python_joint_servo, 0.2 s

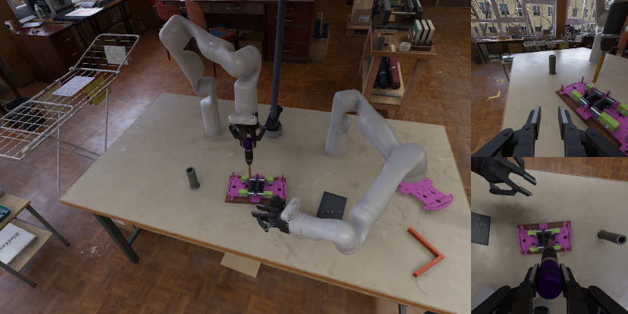R joints 14 37 -55 71 29 87 -58, 430 4 1061, -1 -1 -100, 11 -99 1, 32. L joints -26 86 -67 60 1 73 103, 598 90 889, -30 -89 -35, -95 32 -2, 27. Camera 1136 250 1712, -66 -28 -69, -32 94 -8
right.servo_j([0.239, 0.638, -0.955, 1.239, 0.508, 1.514, -1.014])
right.gripper.move(0.032)
left.servo_j([-0.455, 1.495, -1.178, 1.054, 0.019, 1.269, 1.803])
left.gripper.move(0.027)

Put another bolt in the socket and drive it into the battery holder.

right.servo_j([0.322, 0.669, -0.950, 1.262, 0.538, 1.465, -1.107])
right.gripper.move(0.015)
left.servo_j([-0.533, 1.459, -1.155, 1.055, 0.035, 1.294, 1.800])
